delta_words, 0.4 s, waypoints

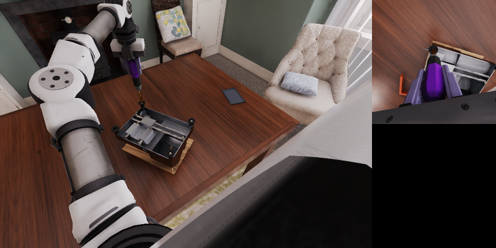R -208 377 624, 0 100 1, 100 0 6, 29. Base. Head -35 48. Camera 693, 0 74 67, 100 0 0

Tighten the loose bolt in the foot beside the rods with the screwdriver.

R right 123 up 6 near 80 tipaway 5 close 12 B500500500
